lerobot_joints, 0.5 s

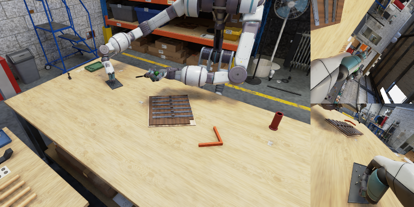R joints 10 58 7 73 96 -69 -71, 507 -680 15, -4 6 -100, 73 69 1, 0, tips 24 49 133, 28 65 135, 9 54 84. L joints 54 7 -83 91 -78 -66 -100, 625 -257 295, 43 -36 83, -89 -3 46, 0, tips 85 -116 98, 31 -59 99, 7 -53 92. Torso joints 522. Base. Camera 1591 313 844, -70 -39 -60, -47 88 -3
{"right_j1.pos": 10.1, "right_j2.pos": 57.9, "right_j3.pos": 7.5, "right_j4.pos": 73.0, "right_j5.pos": 96.4, "right_j6.pos": -69.2, "right_j7.pos": -70.8, "right_grip.pos": 0, "right_thumb_x.pos": 24.2, "right_thumb_y.pos": 49.4, "right_thumb_z.pos": 133.0, "right_index_x.pos": 27.9, "right_index_y.pos": 64.9, "right_index_z.pos": 134.8, "right_middle_x.pos": 8.6, "right_middle_y.pos": 54.2, "right_middle_z.pos": 84.1, "left_j1.pos": 53.6, "left_j2.pos": 6.7, "left_j3.pos": -83.3, "left_j4.pos": 90.6, "left_j5.pos": -78.0, "left_j6.pos": -66.3, "left_j7.pos": -99.6, "left_grip.pos": 0, "left_thumb_x.pos": 85.1, "left_thumb_y.pos": -116.5, "left_thumb_z.pos": 98.1, "left_index_x.pos": 31.4, "left_index_y.pos": -58.7, "left_index_z.pos": 98.9, "left_middle_x.pos": 7.4, "left_middle_y.pos": -53.0, "left_middle_z.pos": 92.1, "t1.pos": 522.3, "forward.pos": 0.0, "left.pos": 0.0, "turn_left.pos": 0.0}

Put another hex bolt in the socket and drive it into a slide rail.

{"right_j1.pos": 9.3, "right_j2.pos": 58.5, "right_j3.pos": 8.3, "right_j4.pos": 74.3, "right_j5.pos": 96.6, "right_j6.pos": -69.2, "right_j7.pos": -69.6, "right_grip.pos": 0, "right_thumb_x.pos": 24.1, "right_thumb_y.pos": 51.2, "right_thumb_z.pos": 132.3, "right_index_x.pos": 27.6, "right_index_y.pos": 64.4, "right_index_z.pos": 134.3, "right_middle_x.pos": 8.5, "right_middle_y.pos": 54.3, "right_middle_z.pos": 84.0, "left_j1.pos": 53.5, "left_j2.pos": 6.7, "left_j3.pos": -83.2, "left_j4.pos": 90.8, "left_j5.pos": -77.8, "left_j6.pos": -66.3, "left_j7.pos": -99.7, "left_grip.pos": 0, "left_thumb_x.pos": 83.1, "left_thumb_y.pos": -117.4, "left_thumb_z.pos": 98.3, "left_index_x.pos": 31.4, "left_index_y.pos": -58.0, "left_index_z.pos": 95.2, "left_middle_x.pos": 7.7, "left_middle_y.pos": -54.0, "left_middle_z.pos": 88.2, "t1.pos": 522.5, "forward.pos": -0.1, "left.pos": 0.0, "turn_left.pos": 0.0}
